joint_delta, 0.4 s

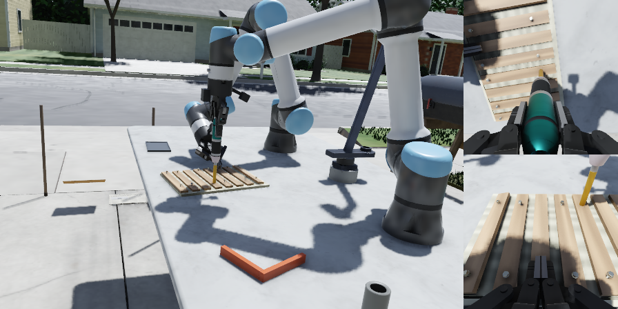R joints -5 22 133 132 34 62, 449 -119 37, -15 84 -52, 98 18 0, 0. L joints 28 15 96 111 90 28, 502 31 194, 0 1 -100, 0 100 1, 30. Camera 846 1185 443, -31 -91 -26, -95 31 7

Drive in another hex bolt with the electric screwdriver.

R502507502518506510500 L499498503503497499490
